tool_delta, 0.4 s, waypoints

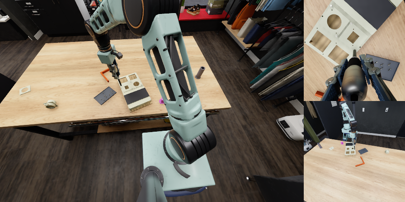R -237 499 497, 1 100 0, -17 0 -99, 31. Base. Camera 1428, 0 87 50, 100 0 0

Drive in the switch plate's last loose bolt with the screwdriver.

R500499505500500500489 B500500500
